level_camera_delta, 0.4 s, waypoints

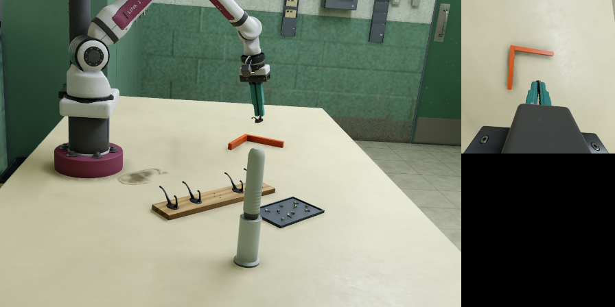R 114 371 1576, 21 97 11, 91 -15 -38, 4. Camera 1252, 2 31 95, 100 -8 0

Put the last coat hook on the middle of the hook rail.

R533500399505551502496
